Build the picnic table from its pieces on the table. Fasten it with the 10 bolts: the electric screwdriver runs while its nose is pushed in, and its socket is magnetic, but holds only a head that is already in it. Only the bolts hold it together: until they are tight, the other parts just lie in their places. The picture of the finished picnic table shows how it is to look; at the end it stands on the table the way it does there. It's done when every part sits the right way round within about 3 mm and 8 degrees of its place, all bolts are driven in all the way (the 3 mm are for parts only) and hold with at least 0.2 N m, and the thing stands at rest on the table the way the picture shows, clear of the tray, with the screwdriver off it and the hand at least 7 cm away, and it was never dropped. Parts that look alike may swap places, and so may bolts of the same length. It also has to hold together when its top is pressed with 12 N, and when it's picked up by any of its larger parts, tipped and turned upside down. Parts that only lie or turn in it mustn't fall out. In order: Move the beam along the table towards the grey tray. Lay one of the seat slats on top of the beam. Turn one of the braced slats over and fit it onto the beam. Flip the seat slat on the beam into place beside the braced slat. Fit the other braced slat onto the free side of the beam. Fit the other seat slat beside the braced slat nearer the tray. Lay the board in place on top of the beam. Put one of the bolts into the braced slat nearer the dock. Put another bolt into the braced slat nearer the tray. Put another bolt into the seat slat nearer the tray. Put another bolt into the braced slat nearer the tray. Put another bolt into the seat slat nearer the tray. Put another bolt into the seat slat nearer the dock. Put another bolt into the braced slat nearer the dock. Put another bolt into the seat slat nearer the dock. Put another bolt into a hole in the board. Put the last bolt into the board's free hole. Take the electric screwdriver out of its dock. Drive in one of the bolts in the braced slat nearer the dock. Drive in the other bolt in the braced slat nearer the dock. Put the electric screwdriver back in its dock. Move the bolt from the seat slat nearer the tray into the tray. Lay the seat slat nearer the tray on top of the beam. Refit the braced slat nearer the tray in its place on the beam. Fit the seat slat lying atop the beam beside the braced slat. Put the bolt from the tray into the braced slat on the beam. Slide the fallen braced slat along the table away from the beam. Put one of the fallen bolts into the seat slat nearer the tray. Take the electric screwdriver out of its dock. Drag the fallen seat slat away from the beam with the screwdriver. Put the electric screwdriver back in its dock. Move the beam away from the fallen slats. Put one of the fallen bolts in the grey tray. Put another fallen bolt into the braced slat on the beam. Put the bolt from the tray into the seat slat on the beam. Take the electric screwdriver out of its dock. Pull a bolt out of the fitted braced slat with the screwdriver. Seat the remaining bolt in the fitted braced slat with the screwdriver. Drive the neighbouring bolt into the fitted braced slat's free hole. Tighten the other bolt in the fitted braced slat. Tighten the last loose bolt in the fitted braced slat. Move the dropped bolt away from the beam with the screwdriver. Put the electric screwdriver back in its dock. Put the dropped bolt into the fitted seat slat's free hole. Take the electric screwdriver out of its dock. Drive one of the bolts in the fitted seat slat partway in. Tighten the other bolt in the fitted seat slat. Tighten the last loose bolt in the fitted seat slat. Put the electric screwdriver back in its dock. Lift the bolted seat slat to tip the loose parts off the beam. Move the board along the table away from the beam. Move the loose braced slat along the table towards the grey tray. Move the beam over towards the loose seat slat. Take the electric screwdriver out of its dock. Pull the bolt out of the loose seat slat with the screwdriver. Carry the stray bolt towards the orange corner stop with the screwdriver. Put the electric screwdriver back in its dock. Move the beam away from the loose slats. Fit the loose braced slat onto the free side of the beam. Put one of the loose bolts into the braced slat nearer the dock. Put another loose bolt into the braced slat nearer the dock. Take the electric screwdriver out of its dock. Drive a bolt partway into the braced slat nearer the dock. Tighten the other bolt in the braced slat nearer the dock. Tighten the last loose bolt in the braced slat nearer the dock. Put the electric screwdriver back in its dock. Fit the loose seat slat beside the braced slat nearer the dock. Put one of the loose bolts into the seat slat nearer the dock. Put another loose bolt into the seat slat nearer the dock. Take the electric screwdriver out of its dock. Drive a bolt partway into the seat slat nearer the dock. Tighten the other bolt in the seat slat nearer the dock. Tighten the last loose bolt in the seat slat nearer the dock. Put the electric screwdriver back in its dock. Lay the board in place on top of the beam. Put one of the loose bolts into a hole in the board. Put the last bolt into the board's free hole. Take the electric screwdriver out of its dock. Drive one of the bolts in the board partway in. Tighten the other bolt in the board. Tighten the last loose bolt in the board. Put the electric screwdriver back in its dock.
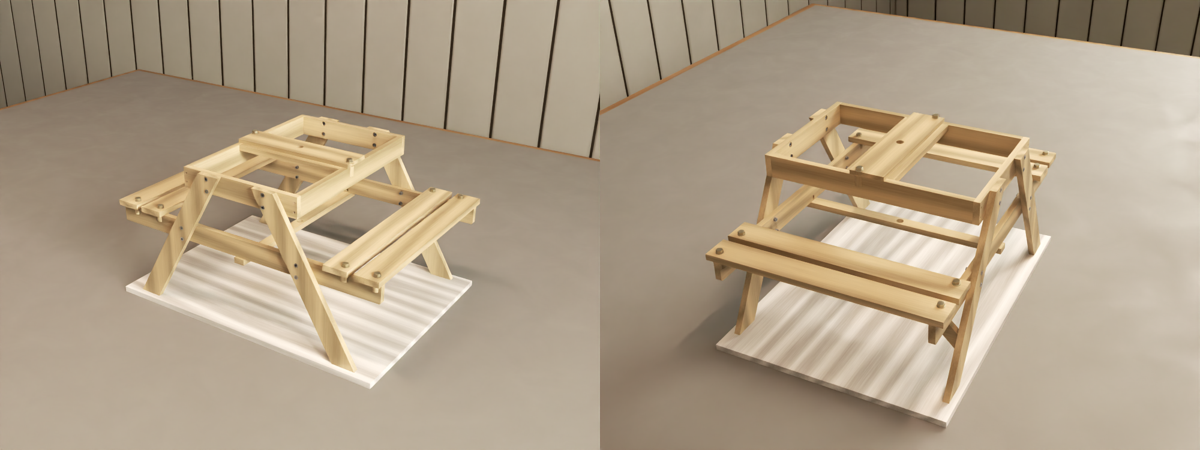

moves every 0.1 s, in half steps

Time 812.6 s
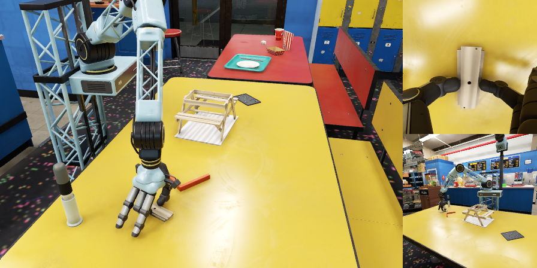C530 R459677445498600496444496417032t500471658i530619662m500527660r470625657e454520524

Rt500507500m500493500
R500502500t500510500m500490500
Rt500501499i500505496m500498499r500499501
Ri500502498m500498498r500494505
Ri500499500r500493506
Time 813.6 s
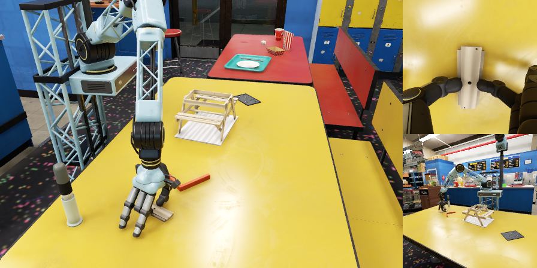C530 R459677445498600496444496417025t500474657i530613667m500523660r470611667e454521524

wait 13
R500500500
R500494500
R503486504
R506476510500496500500t500502500
R509466521500492500500
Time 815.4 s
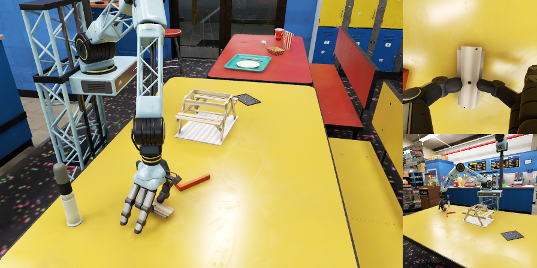C530 R459673447498600496446496416024t500475658i530613667m500522660r470611667e453518525

R514458542500486500500
R517454561501480503500m500497499
R519452574501474503500
R524452583502470501500
R524454586500470500500
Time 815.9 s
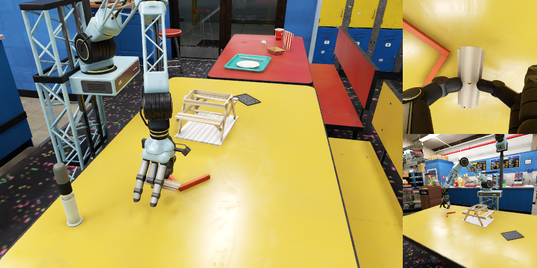C530 R465661465498600495465495406024t500475658i530613667m500522660r470611667e452503538

R526456587502470501500
R529458586501470503500
R530460584501470503500
R531462587502470501500
R530464584502472501500
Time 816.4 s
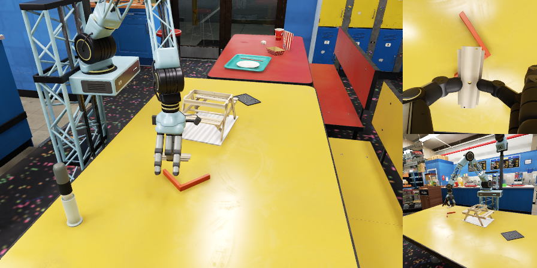C530 R472650488499600494493494400024t500475658i530613667m500522660r470611667e448489555

R528464583502472501500
R529466586502470501500
R528468588501468503500
R530472589501468503500
R530474593502470501500
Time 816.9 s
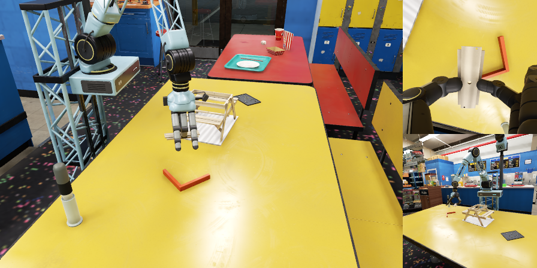C530 R480641512500600494522494403024t500475658i530613667m500522660r470611667e443479571

R528476592502470501500
R528478592502468501500
R531480591502468501500
R531480591502468501500
R529480595501468503500
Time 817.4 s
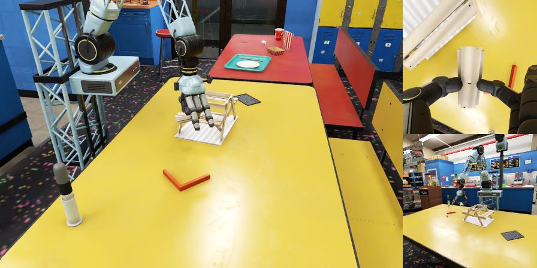C530 R488635537501600494550495414024t500475658i530613667m500522660r470611667e438473585

R530482596499468502500
R531486594500468500500
R530488593502468501500
R531490594502468501500
R531490594502466501500
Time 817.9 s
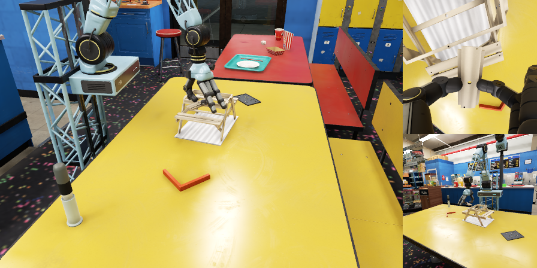C530 R496632563502600494574495433024t500475658i530613667m500522660r470611667e434469596

R530492596502466501500
R530492596502468501500
R531496594500468500500
R528502583500472500500
R521508566502476501500
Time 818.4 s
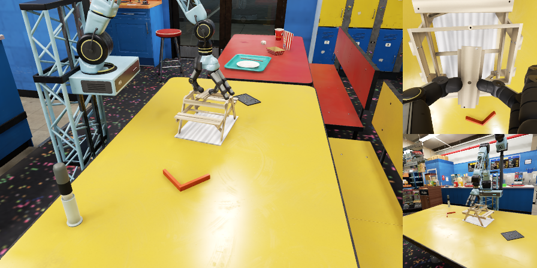C530 R504631587502600494590496457024t500475658i530613667m500522660r470611667e434469604

R515512544502484501500
R509514525500490500500
R504512509501496498500
R502510501
hold
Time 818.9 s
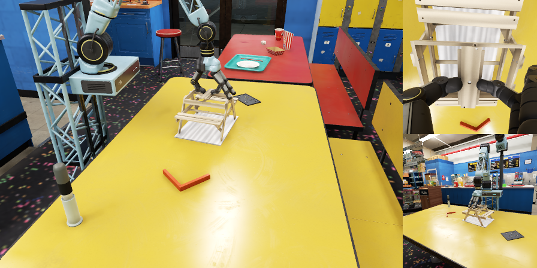C530 R506634592503600495593496463024t500475658i530613667m500522660r470611667e438471606

hold
hold
R500500500
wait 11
R500502500
R500506500501500503500t500503499
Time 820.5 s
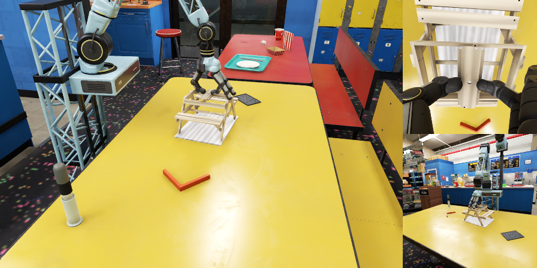C530 R506635592503600495593496463024t500475658i530613667m500522660r470611667e438471606

R500510500501498503500
R502512501
Rt500502499
R500502500499500502500
hold
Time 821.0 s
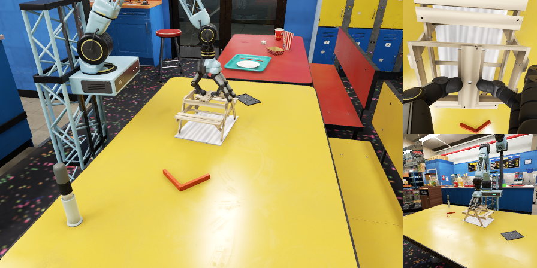C530 R506636592501600495593497464024t500475658i530613667m500522660r470611667e440472606

hold
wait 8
R499500502
R499500502501500498500
hold
hold
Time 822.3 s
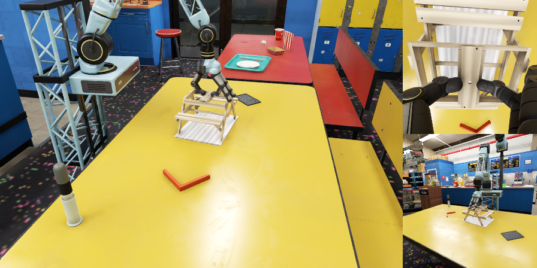C530 R506637593501600495593497464024t500475658i530613667m500522660r470611667e440472606

hold
hold
R500500500
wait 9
R501500503
R501502503501500498500
R499504502504498497500
hold
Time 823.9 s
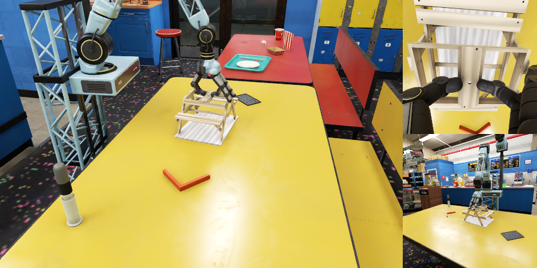C530 R506637593503600497593496464024t500475658i530613667m500522660r470611667e440472605

R500504500504500497500
hold
R498500499503500499500
hold
R500500500
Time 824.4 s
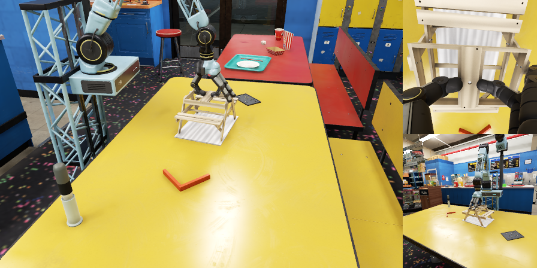C530 R506638593504600499593496464024t500475658i530613667m500522660r470611667e440472603

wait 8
Ri500504497m500497499
Rt500501500i500502499m500499500
Rt500499500i500501500m500501500
hold
Ri500499501
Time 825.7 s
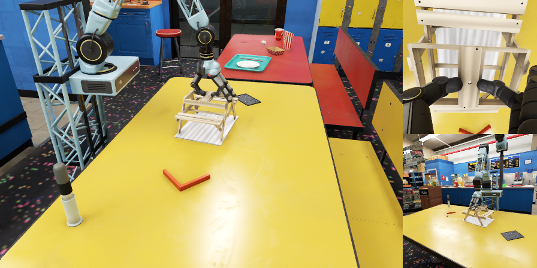C530 R506638593504600499593496464025t500475658i530614666m500523660r470611667e440472603

Rt500498500m500502500
hold
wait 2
R500494500
R501486498
R501474498i500502498r500503498
